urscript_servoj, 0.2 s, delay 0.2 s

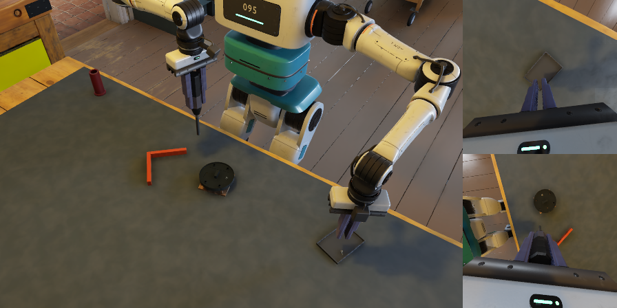R joints 102 13 -86 94 -78 95 8, 410 4 255, 1 1 -100, 97 -26 0, 32. L joints 82 78 -95 85 -88 77 -139, 427 515 75, 0 -3 -100, -56 83 -3, 11. Torso joints 351. Base. Camera 1030 609 930, -55 -42 -72, -61 79 0
servoj([1.7782, 0.2259, -1.4996, 1.6475, -1.3636, 1.6644, 0.1320]) # right
rq_move(192) # right
servoj([1.4282, 1.3547, -1.6586, 1.4757, -1.5445, 1.3415, -2.4324]) # left
rq_move(234) # left
set_torso([0.351])
set_base([0.000, 0.000, 0.0000])

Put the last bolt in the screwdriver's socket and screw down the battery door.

servoj([1.7802, 0.2258, -1.4980, 1.6471, -1.3622, 1.6663, 0.1322]) # right
rq_move(255) # right
servoj([1.3541, 1.3271, -1.6865, 1.4378, -1.5829, 1.2402, -2.4576]) # left
set_base([0.000, 0.000, 0.0002])
